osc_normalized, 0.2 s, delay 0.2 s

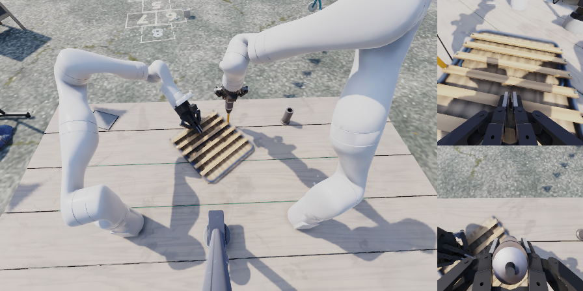R 529 -77 205, 43 0 -90, -1 -100 0, 38. L 478 74 48, -53 -53 -66, -75 65 8, 6. Camera -92 -3 811, 52 -2 -85, -4 -100 0

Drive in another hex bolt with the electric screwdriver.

[0.000, 0.000, 0.000, 0.000, 0.000, 0.000, 0.35, 0.000, 0.000, 0.000, 0.000, 0.000, 0.000, 0.80]
